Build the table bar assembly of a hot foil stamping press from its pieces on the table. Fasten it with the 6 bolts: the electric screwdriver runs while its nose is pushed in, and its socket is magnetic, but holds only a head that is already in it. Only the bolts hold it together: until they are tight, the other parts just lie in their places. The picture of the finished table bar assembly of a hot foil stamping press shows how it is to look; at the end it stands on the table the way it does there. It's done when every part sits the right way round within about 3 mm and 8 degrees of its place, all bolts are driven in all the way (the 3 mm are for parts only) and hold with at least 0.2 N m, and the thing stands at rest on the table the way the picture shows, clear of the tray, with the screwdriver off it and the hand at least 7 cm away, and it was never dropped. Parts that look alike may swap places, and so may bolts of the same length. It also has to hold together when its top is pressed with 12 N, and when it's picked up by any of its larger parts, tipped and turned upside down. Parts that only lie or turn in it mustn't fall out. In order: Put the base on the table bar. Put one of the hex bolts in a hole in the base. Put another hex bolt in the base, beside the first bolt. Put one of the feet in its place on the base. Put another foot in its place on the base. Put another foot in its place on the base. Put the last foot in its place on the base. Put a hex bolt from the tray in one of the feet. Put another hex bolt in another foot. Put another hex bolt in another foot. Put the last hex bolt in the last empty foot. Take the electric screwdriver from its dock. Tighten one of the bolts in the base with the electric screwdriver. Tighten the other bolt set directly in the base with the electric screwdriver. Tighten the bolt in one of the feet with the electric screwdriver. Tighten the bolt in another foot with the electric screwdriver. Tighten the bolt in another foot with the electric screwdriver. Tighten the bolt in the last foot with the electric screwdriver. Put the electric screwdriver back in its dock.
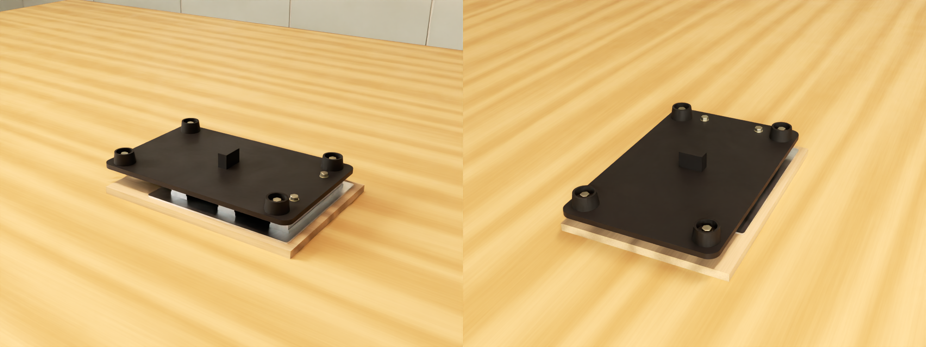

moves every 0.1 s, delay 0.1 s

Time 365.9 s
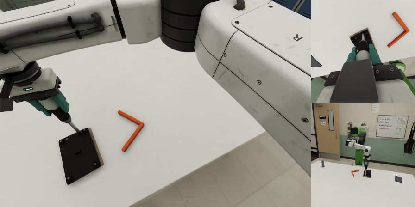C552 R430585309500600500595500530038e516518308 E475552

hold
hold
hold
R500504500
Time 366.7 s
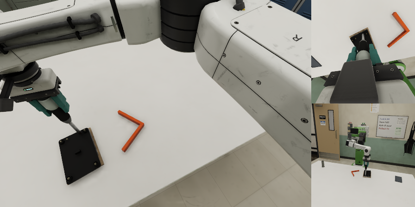C552 R430585309500600500595500530038e516518307 E475552

hold
R500504499
hold
hold
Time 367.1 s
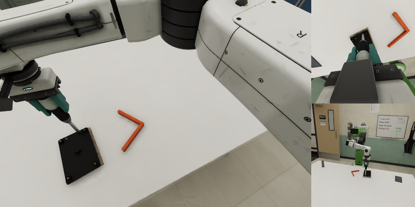C552 R430585308500600501595500530038e516517307 E475552

R500504500
hold
hold
hold
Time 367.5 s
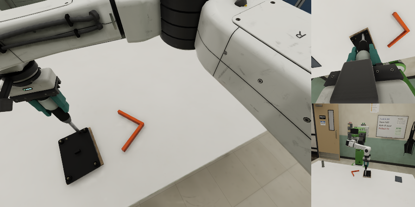C552 R430585308500600501595500530038e516517307 E475552

R501504500
hold
hold
R500504500
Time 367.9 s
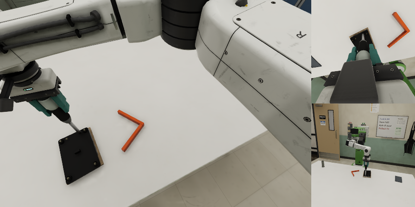C552 R430585308500600501595500531037e516517307 E475552

R500504500500501500500
hold
hold
hold
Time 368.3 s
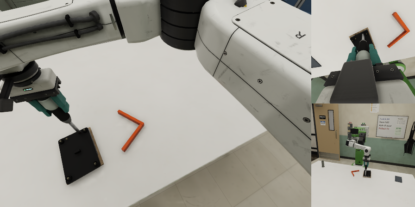C552 R430585308500600501595500530037e516517307 E475552

hold
hold
hold
hold
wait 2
